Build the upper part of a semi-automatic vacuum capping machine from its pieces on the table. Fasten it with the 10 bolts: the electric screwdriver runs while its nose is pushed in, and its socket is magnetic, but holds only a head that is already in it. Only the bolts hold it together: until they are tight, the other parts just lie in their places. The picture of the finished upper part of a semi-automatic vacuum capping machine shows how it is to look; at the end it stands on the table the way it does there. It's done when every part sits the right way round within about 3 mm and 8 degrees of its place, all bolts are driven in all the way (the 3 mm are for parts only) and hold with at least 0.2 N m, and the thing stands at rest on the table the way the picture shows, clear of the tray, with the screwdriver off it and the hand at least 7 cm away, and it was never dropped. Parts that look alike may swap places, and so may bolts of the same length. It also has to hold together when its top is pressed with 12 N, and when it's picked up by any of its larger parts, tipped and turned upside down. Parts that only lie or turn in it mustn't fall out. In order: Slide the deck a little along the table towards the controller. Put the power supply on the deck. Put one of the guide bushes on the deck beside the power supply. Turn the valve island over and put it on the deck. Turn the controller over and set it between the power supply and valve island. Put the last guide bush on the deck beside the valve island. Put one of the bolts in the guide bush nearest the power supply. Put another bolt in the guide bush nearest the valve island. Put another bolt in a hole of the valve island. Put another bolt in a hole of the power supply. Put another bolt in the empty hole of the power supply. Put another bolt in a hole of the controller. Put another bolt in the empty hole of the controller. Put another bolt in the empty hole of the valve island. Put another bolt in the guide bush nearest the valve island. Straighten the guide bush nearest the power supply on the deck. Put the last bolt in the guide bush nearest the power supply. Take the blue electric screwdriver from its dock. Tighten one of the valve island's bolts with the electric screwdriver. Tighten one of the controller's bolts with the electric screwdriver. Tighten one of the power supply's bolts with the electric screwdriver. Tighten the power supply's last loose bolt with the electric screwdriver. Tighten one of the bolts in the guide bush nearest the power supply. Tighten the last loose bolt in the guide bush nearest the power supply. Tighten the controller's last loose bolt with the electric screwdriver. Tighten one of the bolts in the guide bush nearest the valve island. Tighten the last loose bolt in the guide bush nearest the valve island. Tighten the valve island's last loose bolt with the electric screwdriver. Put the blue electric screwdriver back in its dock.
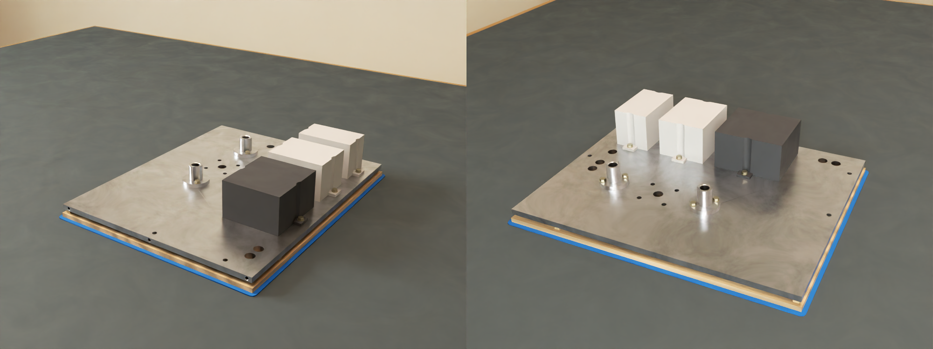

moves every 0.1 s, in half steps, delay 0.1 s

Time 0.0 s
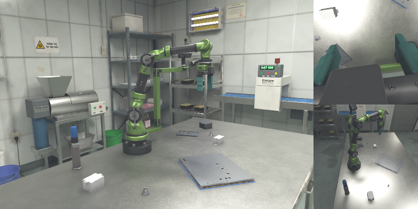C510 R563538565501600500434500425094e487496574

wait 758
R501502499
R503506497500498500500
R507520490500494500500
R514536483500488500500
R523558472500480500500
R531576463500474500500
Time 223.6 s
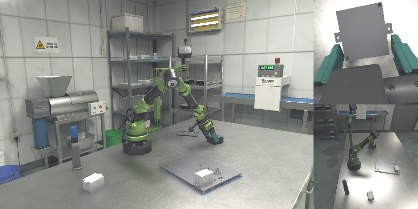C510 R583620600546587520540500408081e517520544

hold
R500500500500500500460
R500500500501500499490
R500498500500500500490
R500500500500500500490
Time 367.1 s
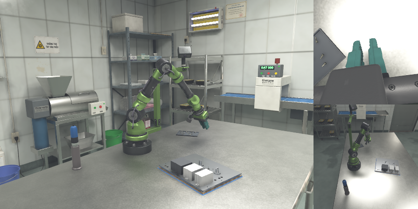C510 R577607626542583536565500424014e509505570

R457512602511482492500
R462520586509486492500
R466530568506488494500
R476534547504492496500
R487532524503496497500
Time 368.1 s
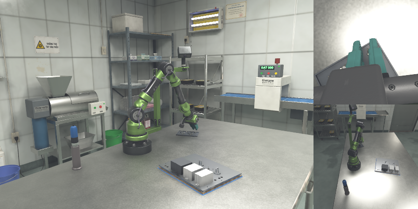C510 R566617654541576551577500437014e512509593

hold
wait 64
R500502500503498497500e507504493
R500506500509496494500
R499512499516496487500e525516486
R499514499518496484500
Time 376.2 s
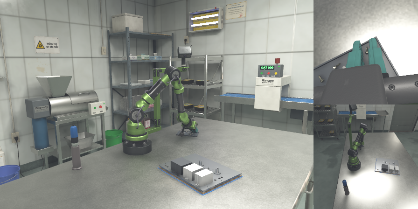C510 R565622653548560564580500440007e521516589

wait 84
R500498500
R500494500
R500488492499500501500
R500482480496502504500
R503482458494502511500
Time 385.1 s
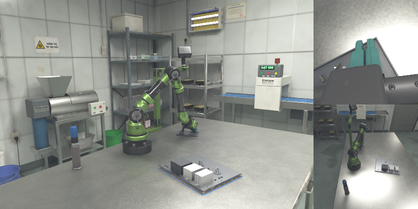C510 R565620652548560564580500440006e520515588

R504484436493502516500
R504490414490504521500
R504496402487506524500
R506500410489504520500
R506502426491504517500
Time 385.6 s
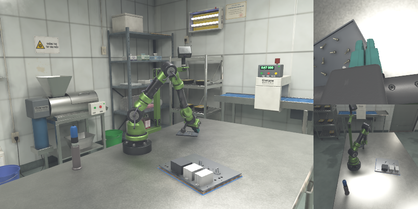C510 R566617637541570558578507438006e515509571

R509500435490504516500
R510498422489506517500
R510494402489508520500
R507494388486508523500
R503496384483508525500
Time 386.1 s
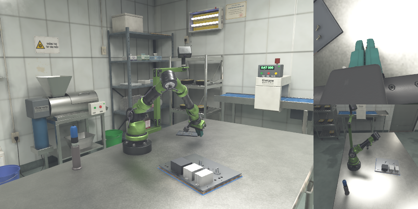C510 R568617615531581549573513433006e513523535

R502496385484508527500
R505496385484508527500
R506496384482508527500
R506496384480508525500
R507496383480510523500
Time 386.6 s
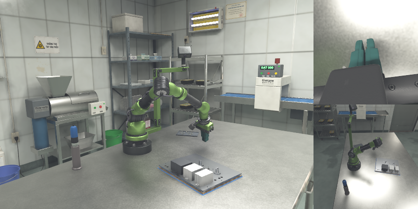C510 R569615582512593534563519425006e504528523

R507496383480510523500
R507496383479510524500
R509496384479510524500e518502510
R509494384479510521500
R506494384479510521500
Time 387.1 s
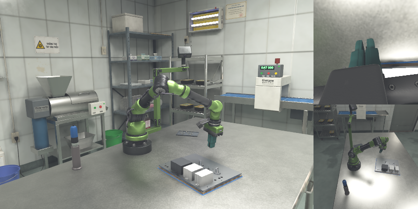C510 R570614550493598517552518416006e504526525

R507494383476510521500
R510494383476508521500
R510492383477508520500
R509492384477510520500
R506496390477508517500
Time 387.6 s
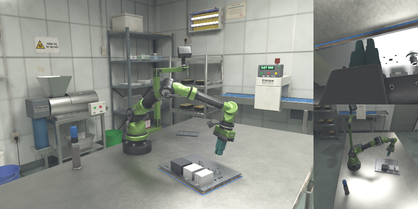C510 R572612519475597500541511409006e513531528

R503500398479506516500
R499508417482506513500
R494520441486504508500
R492526463491502506500e506528489
R490526482
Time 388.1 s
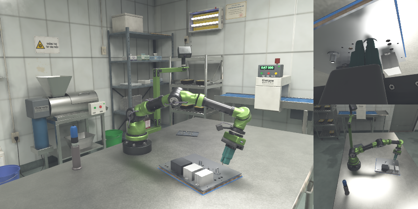C510 R572612497463592488534501406006e523542530

R490522493
R496512499
R500506500
hold
hold
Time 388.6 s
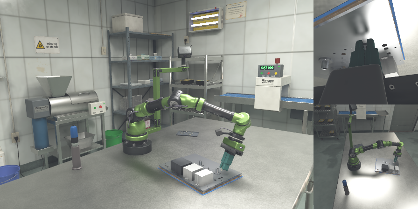C510 R570617493461591486534500406006e522545528

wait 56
R497500500
R493502499
R490502496
R492504497
R494504497
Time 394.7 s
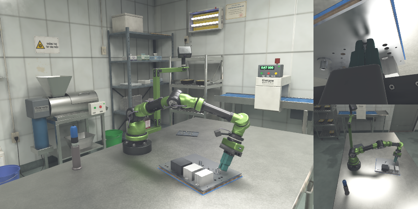C510 R569618493461591486534500406006e521544527

R499504499
hold
R500504500
hold
hold
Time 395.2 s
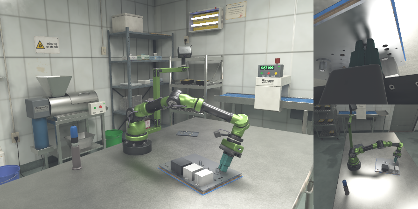C510 R568619492461591486534500406006e521544527

hold
R497502500
R499502499
R499504499
R499506499
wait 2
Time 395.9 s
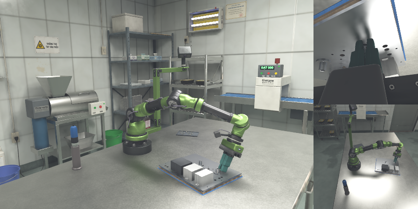C510 R568619492461591486534500406006e521544527

R499506501500498500500
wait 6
R500504500
R500502500
R500500500
R499500499
hold
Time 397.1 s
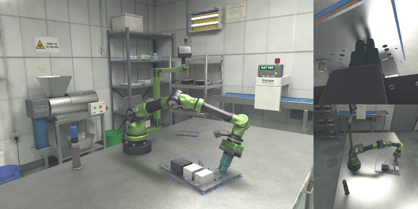C510 R568619492461591485534499406006e521544527

R500502500
hold
hold
R499502501
hold
R499504499
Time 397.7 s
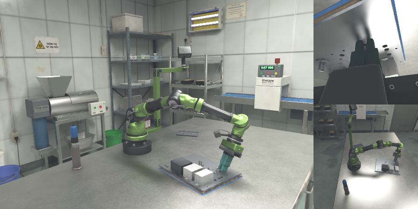C510 R568619492461591485535499406006e521544527

R500506500
hold
hold
R500506500
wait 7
R500502500
R500498500
R499500499
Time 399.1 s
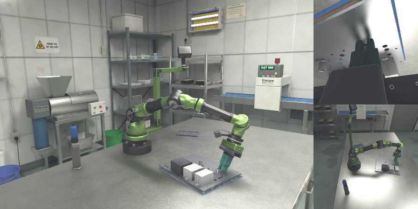C510 R568619492460591485534499406006e521544527

R500500497
hold
R501502499
R501502501
hold
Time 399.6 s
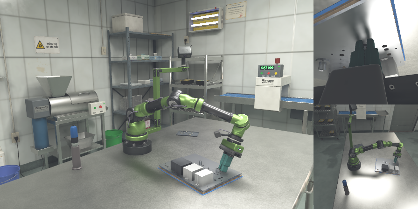C510 R568619492461591485534500406006e521544527

hold
R499502501
hold
R497502500
hold
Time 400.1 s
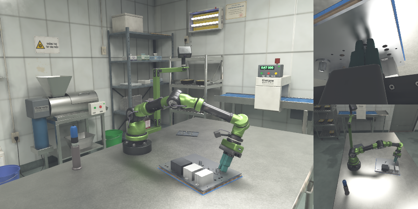C510 R568619492461591485535499406006e521544527

hold
R499506499
R500506500
hold
hold
hold
R500506500
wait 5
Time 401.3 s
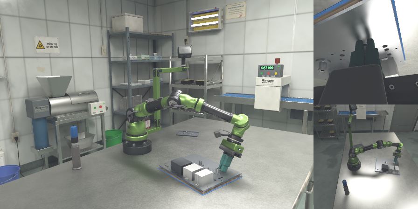C510 R568619492460591485534499406006e522544527

R500502500
R499498499
hold
hold
R500500497
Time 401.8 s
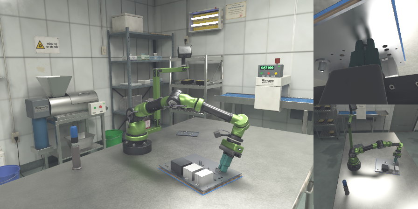C510 R568619492461591485534500406006e521544527

R501500499
hold
R500500503
hold
hold
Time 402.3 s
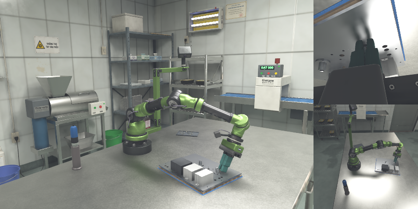C510 R568619492461591485535500406006e521544527

R499500501
hold
R499500499
R499502499
R499504499
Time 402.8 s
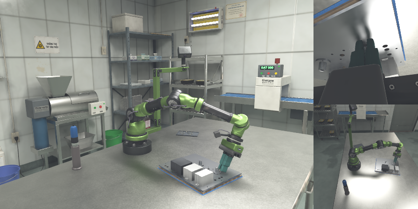C510 R568619492461591485534500406006e521544527

R501504499
R503502500
hold
hold
hold
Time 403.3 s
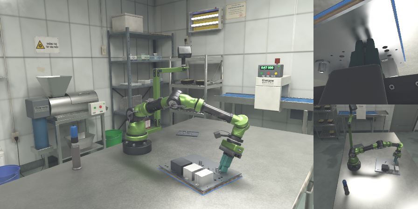C510 R568620492461591485534500406006e521544527

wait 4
R500500500500500500514
R500500500500500500506
hold
hold
hold
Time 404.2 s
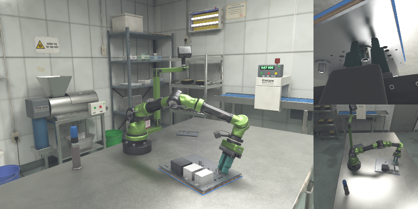C510 R568620492461591485534500406020e521544527

hold
hold
hold
hold
hold
hold
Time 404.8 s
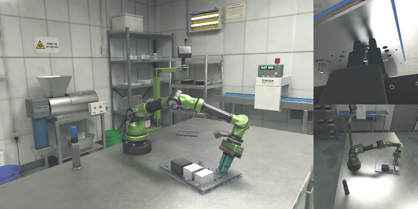C510 R568620492461591485534500406012e521544527

hold
hold
hold
hold
hold
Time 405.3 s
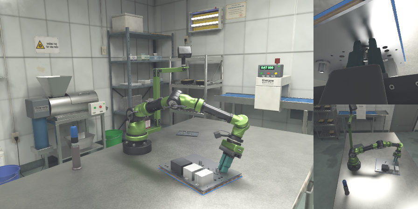C510 R568620492461591485534500406012e521544527

hold
hold
hold
hold
hold
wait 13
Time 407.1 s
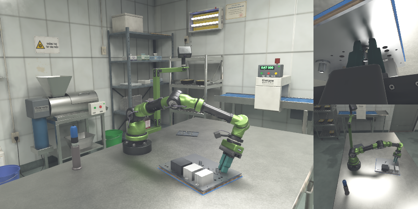C510 R568620492461591485534500406012e521544527

hold
hold
hold
hold
hold
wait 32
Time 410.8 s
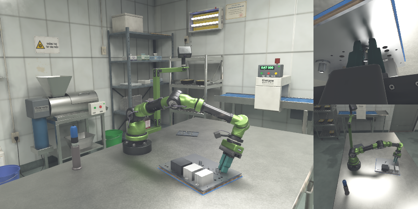C510 R568620492461591485534500406012e521544527

hold
hold
hold
hold
hold
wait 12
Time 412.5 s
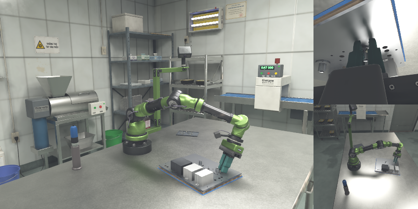C510 R568620492461591485534500406012e521544527

hold
hold
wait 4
R499500499
R494500497497500500500
R497494497
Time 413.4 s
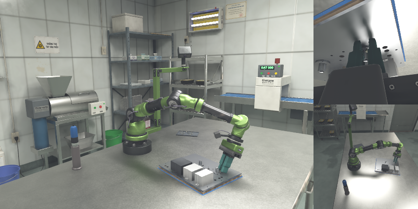C510 R568620492461591485535499406012e521544527

R501486499
R510476507503498500500
R510468516504496501504
R506468534507492501500
R503474557513484504500
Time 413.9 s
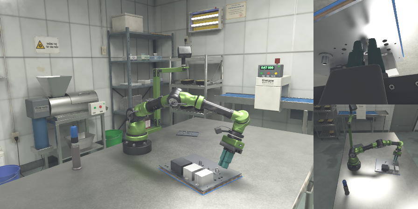C510 R569614494461591485536500407012e522542528

R496484581520476506500
R488492596525472506504e482468504
R484498603528470506500
R486502607530466504500
R484502609530466504500
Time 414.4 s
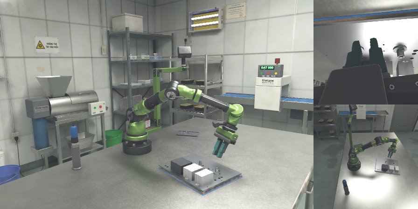C510 R567611518459591494557520420016e518534531

R484502609530466504500
R487500609530466501503
R487502609530468501500e499498501
R486502607531468500494
R484502609531468500500
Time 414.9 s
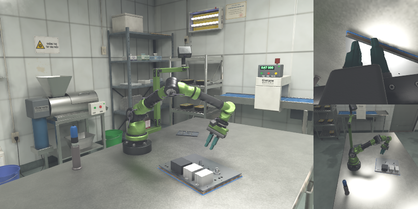C510 R564612547458590506577539450019e517530533

R486500610530468499500
R486500610531468497504
R484502609531468497500e516518501
R484502609531468497500
R486502607531468494500
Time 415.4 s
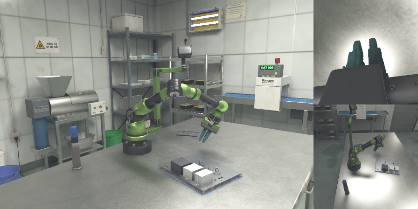C510 R560612576456588518588546488013e520532534

R486502607533468493500
R486502607531470492500
R484500606531470492500e528534514
R486500607531470492500
R487500609531470492500
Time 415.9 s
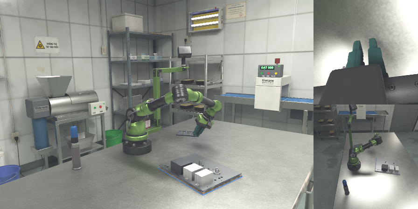C510 R556613605455585529589538526013e527538538

R487500609531470489500
R486500607533470487500
R486500607531472489500e532542538
R486500607530474487500
R487504598527476487500
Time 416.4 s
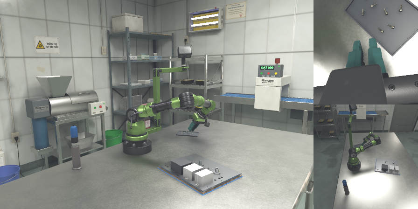C510 R553613634454579540579517558013e536548547

R490512583525480489500
R493518558517486492500
R496522533511492494500
R500518514
R501510504
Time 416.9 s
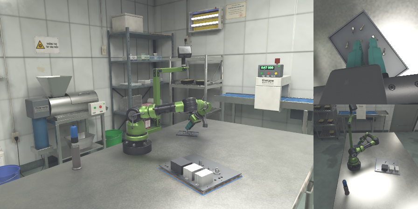C510 R551617651454576546571501571013e542556557

R500504500500500500500
hold
hold
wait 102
R501502501
R501502501503500503500
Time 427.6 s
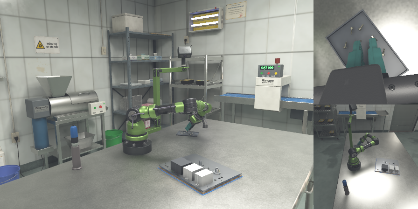C510 R551617651454576546571500571013e542557557

R501506499507498507500
R501510499514496514500
R501512499518496518500
R501512499518496518500
R501512499513496513500
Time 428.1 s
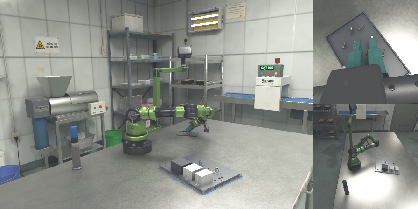C510 R551620651445565552569500572013e543564556

R501510499507498507500
R500506500
R500504500
hold
R500502500500500500487
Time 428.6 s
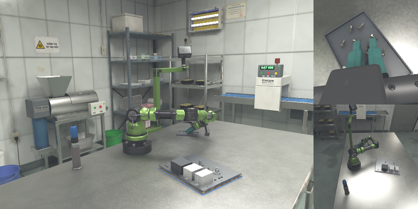C510 R551622651441560555568500573013e543570556

R500500500
hold
hold
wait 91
R500498500
R500496500
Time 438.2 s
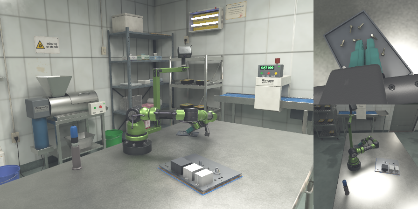C510 R551622651441560555568500573006e543570556

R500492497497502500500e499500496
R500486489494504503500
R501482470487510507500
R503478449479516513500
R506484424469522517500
